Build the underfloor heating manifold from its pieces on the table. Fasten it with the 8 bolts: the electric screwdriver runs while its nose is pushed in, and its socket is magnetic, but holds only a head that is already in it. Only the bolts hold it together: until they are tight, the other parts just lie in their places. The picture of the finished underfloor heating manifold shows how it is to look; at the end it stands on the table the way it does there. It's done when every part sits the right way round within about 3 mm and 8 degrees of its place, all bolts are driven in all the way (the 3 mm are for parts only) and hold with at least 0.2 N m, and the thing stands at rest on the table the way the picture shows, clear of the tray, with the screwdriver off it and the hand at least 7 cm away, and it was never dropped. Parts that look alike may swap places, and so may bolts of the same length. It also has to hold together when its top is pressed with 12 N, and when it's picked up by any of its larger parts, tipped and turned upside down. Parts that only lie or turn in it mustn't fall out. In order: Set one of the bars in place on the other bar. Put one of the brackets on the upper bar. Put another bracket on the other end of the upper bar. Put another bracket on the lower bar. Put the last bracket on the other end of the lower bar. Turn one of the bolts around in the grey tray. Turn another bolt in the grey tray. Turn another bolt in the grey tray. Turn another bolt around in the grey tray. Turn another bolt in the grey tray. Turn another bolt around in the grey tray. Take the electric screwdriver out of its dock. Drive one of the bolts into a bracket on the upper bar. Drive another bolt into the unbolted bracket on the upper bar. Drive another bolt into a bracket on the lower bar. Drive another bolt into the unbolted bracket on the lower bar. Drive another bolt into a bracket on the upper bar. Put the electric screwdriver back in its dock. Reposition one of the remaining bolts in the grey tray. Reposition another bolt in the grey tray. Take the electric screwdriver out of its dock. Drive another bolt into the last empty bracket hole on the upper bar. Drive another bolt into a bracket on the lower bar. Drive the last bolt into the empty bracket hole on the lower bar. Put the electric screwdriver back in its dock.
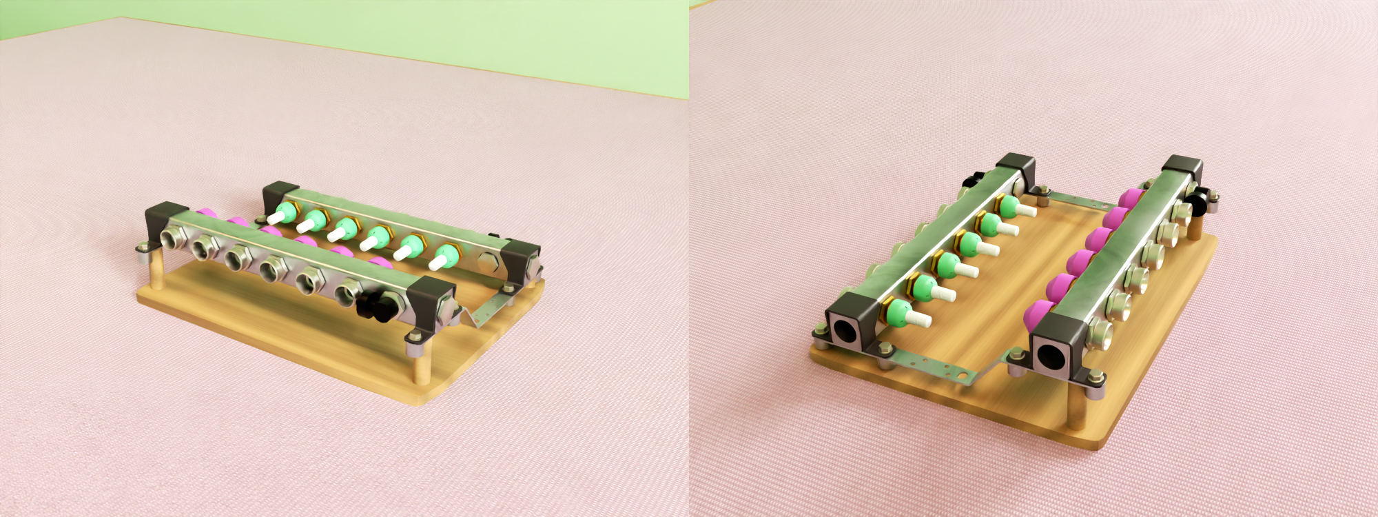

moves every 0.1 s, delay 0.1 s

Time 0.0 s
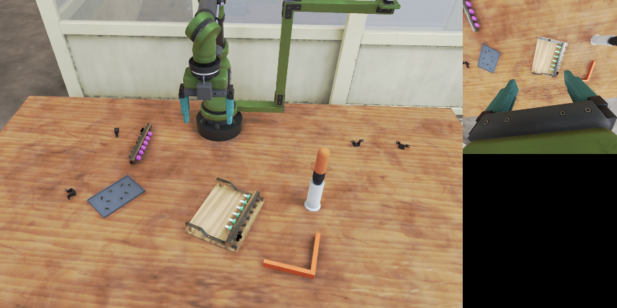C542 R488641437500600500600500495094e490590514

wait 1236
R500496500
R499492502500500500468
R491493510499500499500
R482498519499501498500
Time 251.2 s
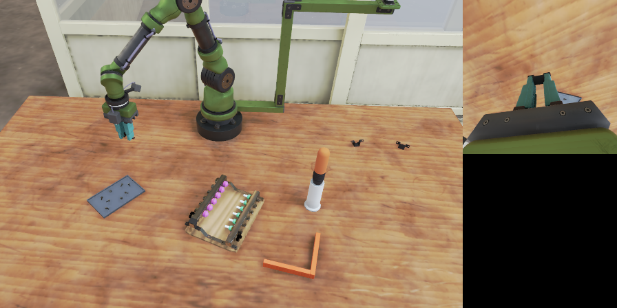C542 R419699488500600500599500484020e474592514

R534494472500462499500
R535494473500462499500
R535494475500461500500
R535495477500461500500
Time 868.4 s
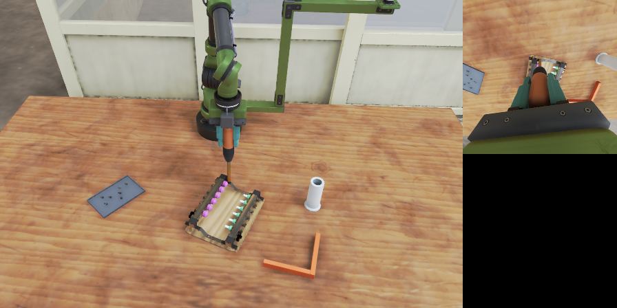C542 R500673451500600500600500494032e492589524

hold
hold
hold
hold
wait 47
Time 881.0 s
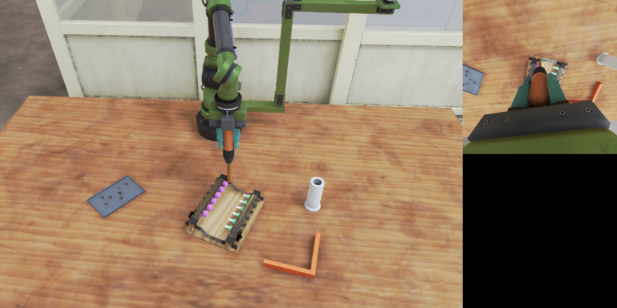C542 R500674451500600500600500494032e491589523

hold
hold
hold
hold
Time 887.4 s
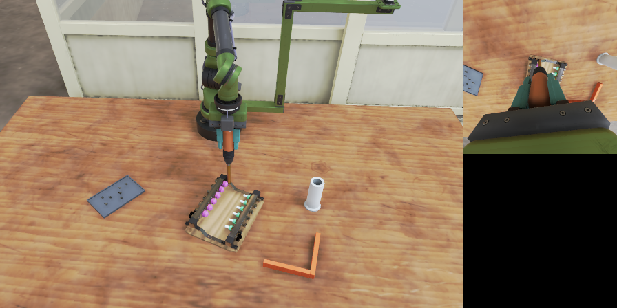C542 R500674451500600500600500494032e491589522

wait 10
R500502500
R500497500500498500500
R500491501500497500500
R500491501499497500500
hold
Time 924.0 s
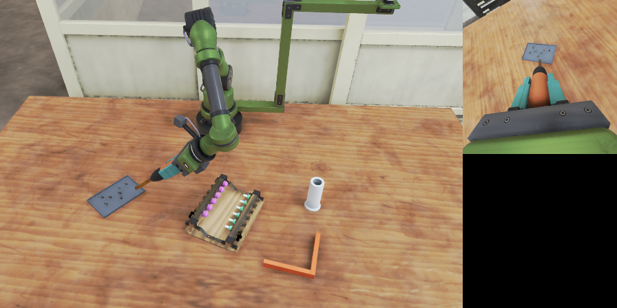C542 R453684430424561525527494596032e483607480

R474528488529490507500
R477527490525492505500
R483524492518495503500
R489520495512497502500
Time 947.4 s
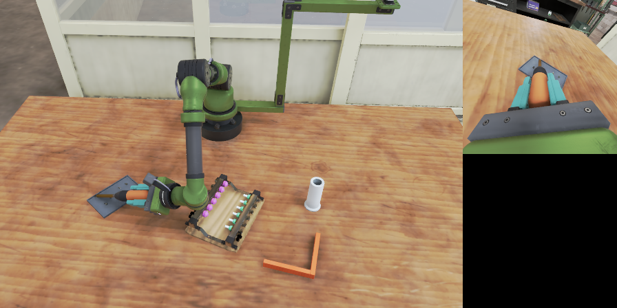C542 R431703430416540536516456588032e478625465

R500500501
hold
R503498499
R506496497
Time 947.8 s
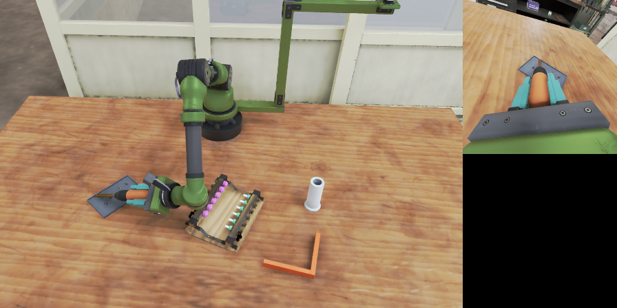C542 R431703431416540536516456588032e478625465

R511494494
R514492494
R513492494
R509494496
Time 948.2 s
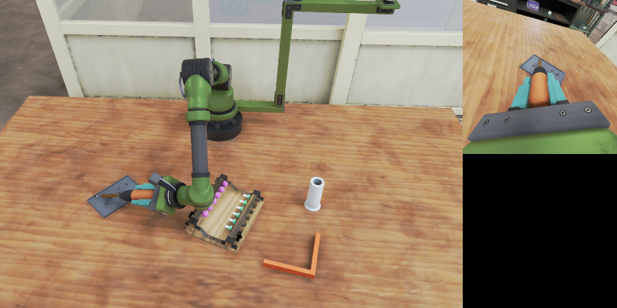C542 R436700428416541536516456588032e481625465

R505496498
hold
hold
hold
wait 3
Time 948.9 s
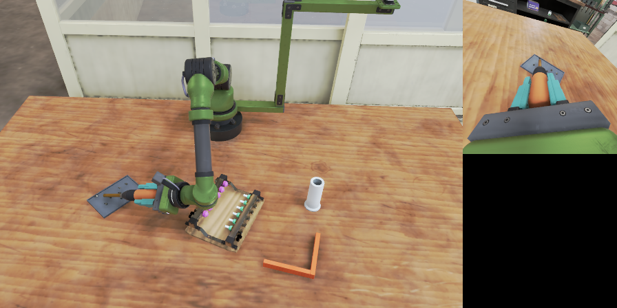C542 R437700428416541536516456588032e482624465

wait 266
R500498500
R501494501498502501500
R503490502495504503500
R509488503486510506500
R515489504478516509500
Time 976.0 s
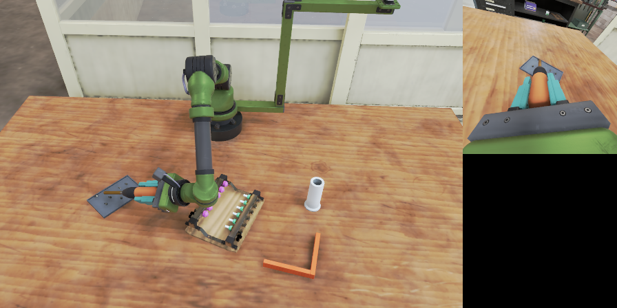C542 R439696429417541538524466591032e483622466

R520492504472521513500e504500500
R522496505470523516500
R521501506470523517500
R520505505473522517500
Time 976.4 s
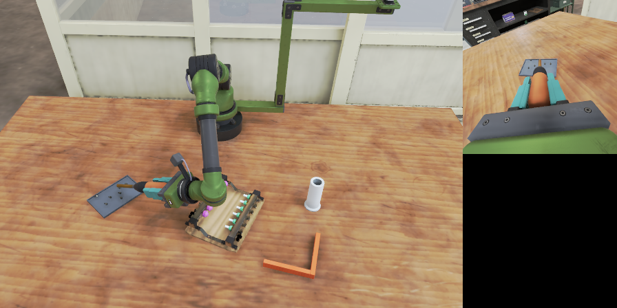C542 R448694431422542546555513582032e486623465

R517509504478518515500
R513511504484514512500
R508511503491508508500
R504509501496503504500
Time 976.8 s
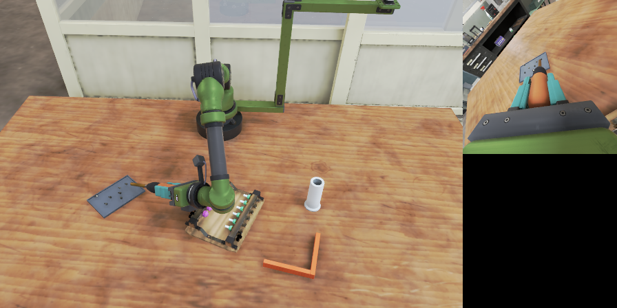C542 R454699432425541552566542562032e488627463

R501505500
hold
hold
R500499500500500500500
hold
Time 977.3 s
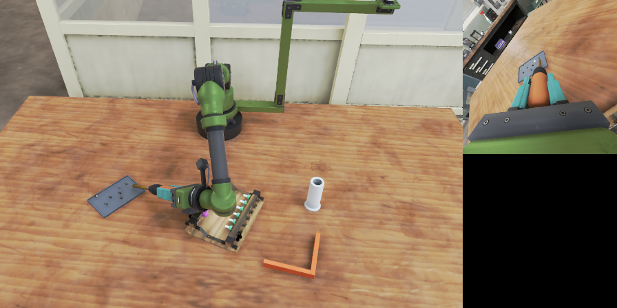C542 R454700432425541552566544561032e488628462

hold
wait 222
R499500500
R496501502
R493503504
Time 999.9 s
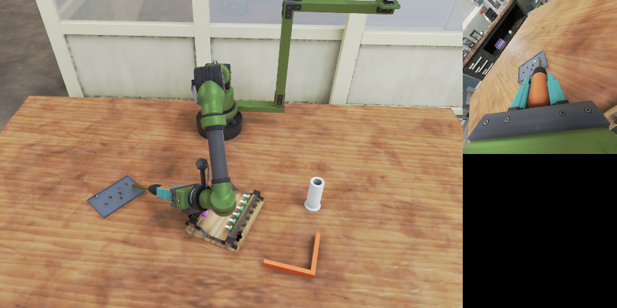C542 R453701433425541552566544561032e488628462

R490505507
R488506508
R488504508
R490502507
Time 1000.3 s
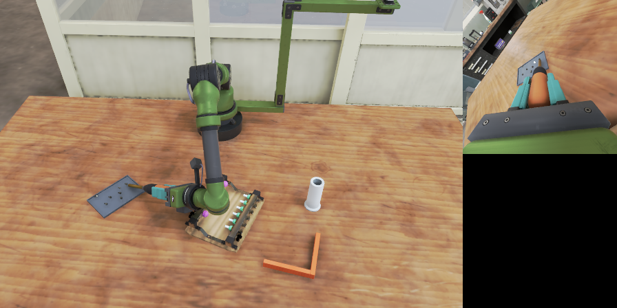C542 R448703436425541552566544561032e484627463

R491500507
R491500507e490497503
R491500506
R492499505
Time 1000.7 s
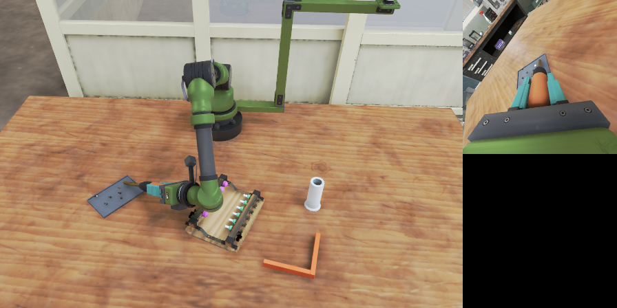C542 R444703438425540552566544561032e481626464

R495499503
R496499502
R497499501
R498499501
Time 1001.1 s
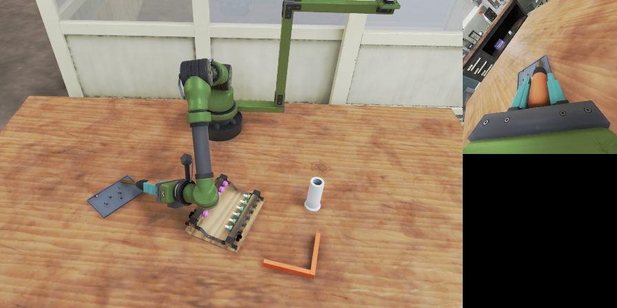C542 R442703440425541552566544561032e480625465

R499500501
R498500502
hold
R499500501
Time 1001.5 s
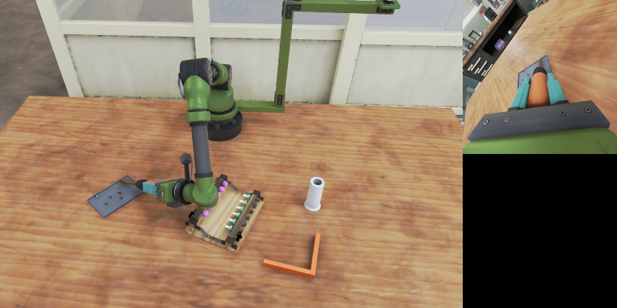C542 R442703440425541552566544561032e480625465

R502499499
R505497496
R510494492
R513493491
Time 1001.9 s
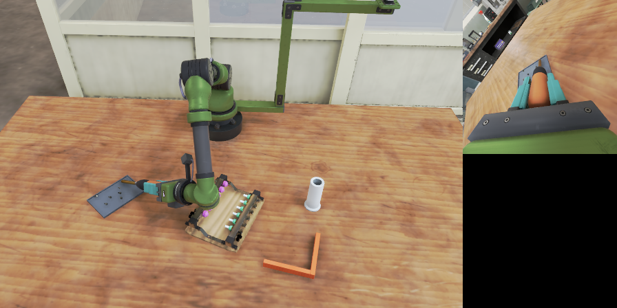C542 R445701437425541552566544561032e481625465

R512493492
R509495494
R504497497
hold
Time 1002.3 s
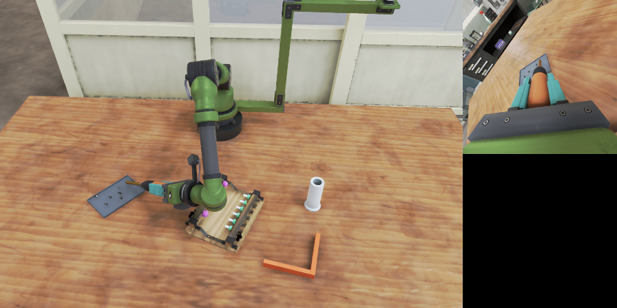C542 R448700435425541552566544561032e484626464

hold
hold
hold
hold
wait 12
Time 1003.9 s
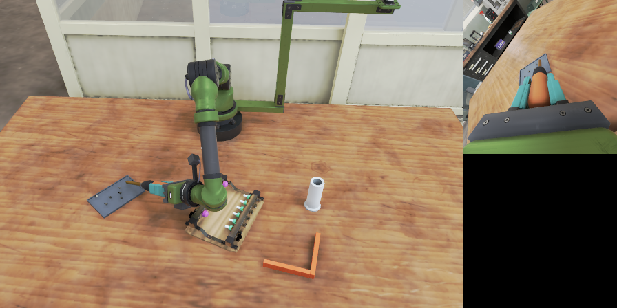C542 R448700435425541552566544561032e484625464

hold
hold
hold
hold
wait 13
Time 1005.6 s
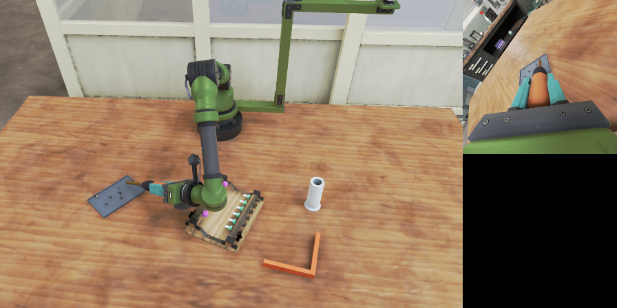C542 R448700435425541552566544561032e484625464

hold
hold
hold
hold
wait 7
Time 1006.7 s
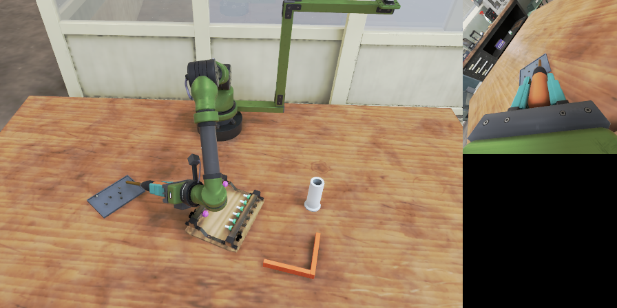C542 R448700435425541552566544561032e484625464

hold
hold
hold
hold
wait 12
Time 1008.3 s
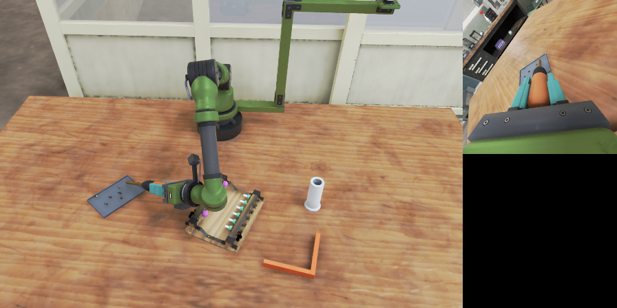C542 R448700435425541552566544561032e484625464

hold
hold
hold
hold
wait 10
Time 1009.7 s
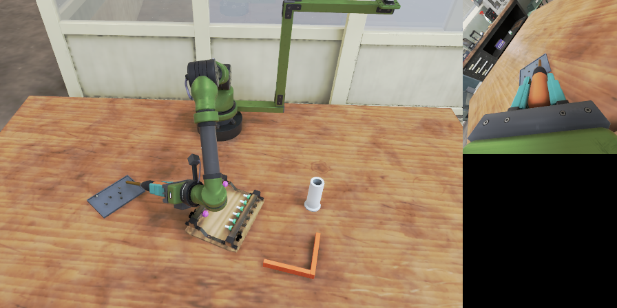C542 R448700435425541552566544561032e484625464

hold
hold
hold
hold
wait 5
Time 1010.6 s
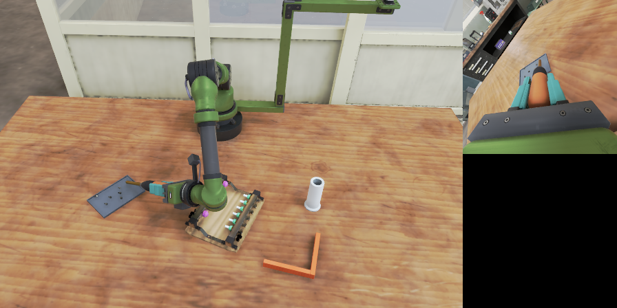C542 R448700435425541552566544561032e484625464

hold
hold
hold
hold
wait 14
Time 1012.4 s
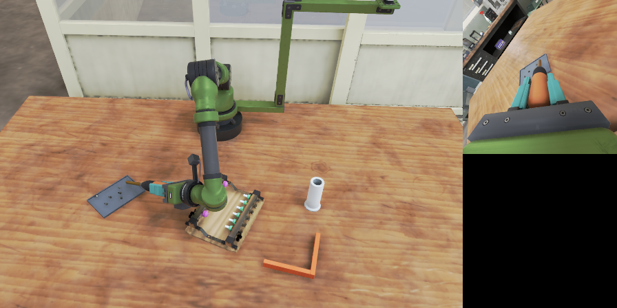C542 R448700435425541552566544561032e484625464

hold
hold
hold
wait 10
R501495500
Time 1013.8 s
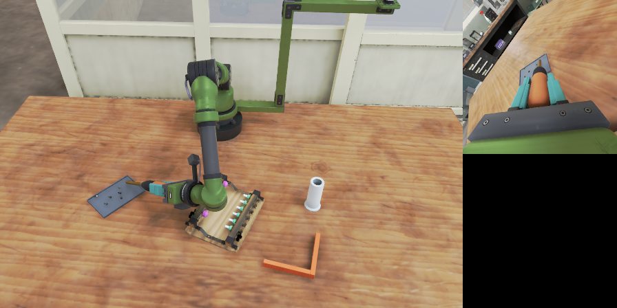C542 R448700435425541552566544561032e484625464

R501490499499501500500
R504481496493502498500
R507472493485503496500
R512467488477506493500
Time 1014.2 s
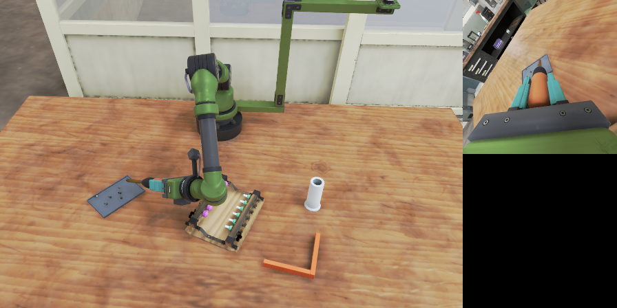C542 R450692434428549549569548554032e484619469

R515465484472509490500
R517466481470512487500e485473529
R519467480470514486500
R520469479472517484500
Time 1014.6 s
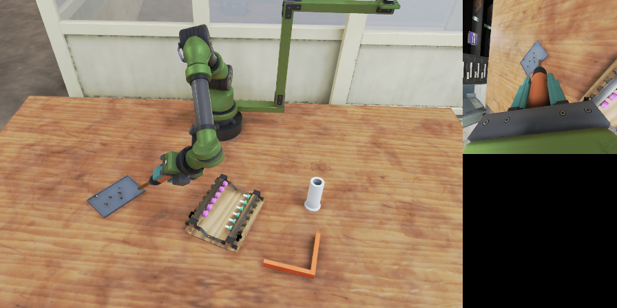C542 R457678426447579532585550519032e478607481

R521470478473519481500
R521473478476521479500
R522477479479521479500
R519484481484518480500
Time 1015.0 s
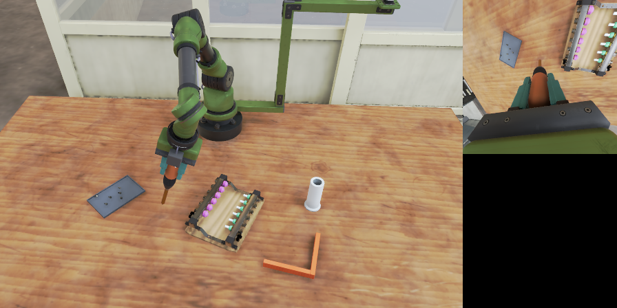C542 R468666416484598507595517474032e474603488

R515492485489515483500
R509500491494511488500
R504506496497505494500
R502506499499501498500
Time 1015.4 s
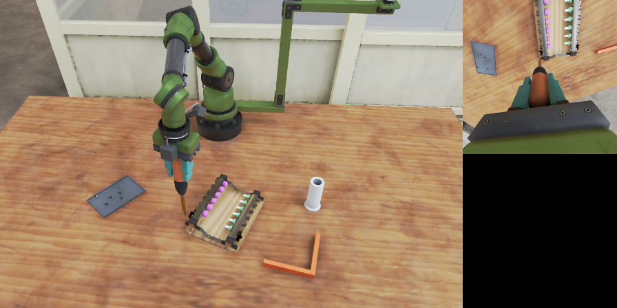C542 R471666412500600500592500461032e470603490

hold
hold
hold
hold
hold
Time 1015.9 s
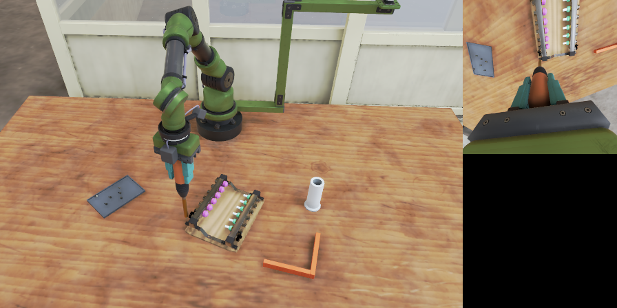C542 R471666412500600500592500461032e470603490

hold
hold
hold
hold
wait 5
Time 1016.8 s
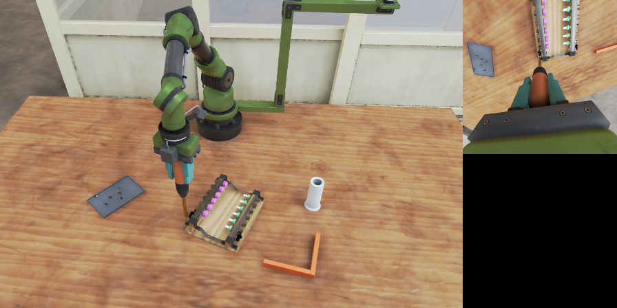C542 R471666412500600500592500461032e470603490

hold
hold
hold
hold
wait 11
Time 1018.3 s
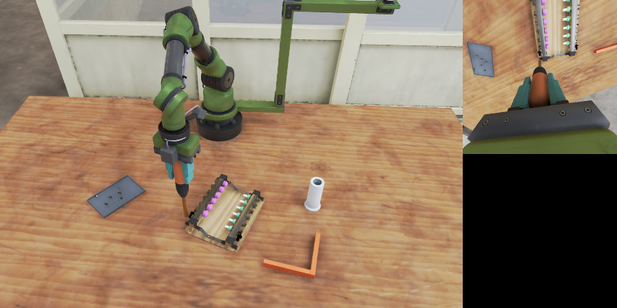C542 R471666412500600500592500461032e470603490

hold
hold
hold
hold
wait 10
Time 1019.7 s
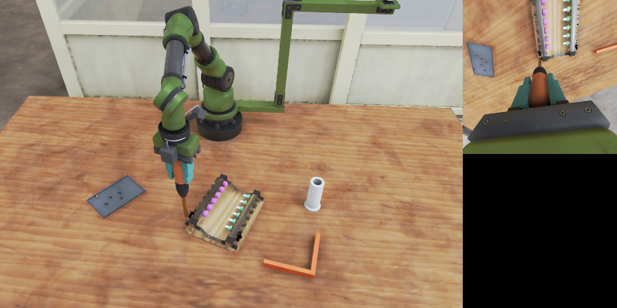C542 R471666412500600500592500461032e470603490

hold
hold
hold
hold
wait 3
